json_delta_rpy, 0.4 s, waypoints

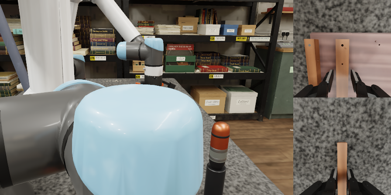R 344 -715 42, 0 0 -100, -90 -43 0, 18. L 454 98 35, 0 -1 -100, 4 -100 0, 42. Camera 337 -842 379, 9 95 -30, 100 -9 1

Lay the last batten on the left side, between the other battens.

{"right": {"position": {"x": 4.2, "y": 44.0, "z": 57.4}, "rotation": {"roll": 2.8, "pitch": 1.8, "yaw": -6.6}, "grip": 0.00}, "left": {"position": {"x": 0.1, "y": -0.3, "z": 0.1}}}
